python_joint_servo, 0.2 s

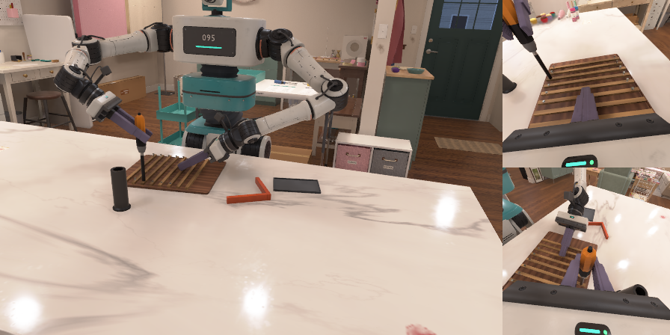R joints 82 30 -93 62 -40 73 -89, 517 -44 161, -26 74 -62, 94 33 0, 27. L joints 52 50 -90 106 -72 21 -60, 398 12 31, 13 -84 -53, -99 -15 0, 0. Torso joints 348. Base. Camera 1454 561 495, -89 -26 -37, -30 95 4
right.servo_j([1.426, 0.522, -1.621, 1.088, -0.704, 1.282, -1.553])
right.gripper.move(0.027)
left.servo_j([0.901, 0.875, -1.562, 1.852, -1.257, 0.367, -1.041])
left.gripper.move(0.000)
torso.move(0.348)
base.move(0.000, 0.000, 0.000)

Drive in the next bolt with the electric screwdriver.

right.servo_j([1.424, 0.522, -1.620, 1.087, -0.704, 1.282, -1.554])
right.gripper.move(0.000)
left.servo_j([0.904, 0.873, -1.567, 1.848, -1.261, 0.369, -1.035])
